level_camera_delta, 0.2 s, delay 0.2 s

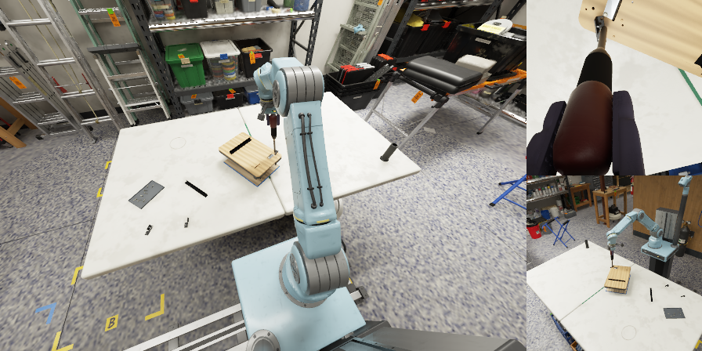R 30 482 697, 9 100 -1, -99 9 12, 34. Base. Camera 773, 0 78 62, 100 0 0

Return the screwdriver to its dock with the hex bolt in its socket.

R501496500500500500491
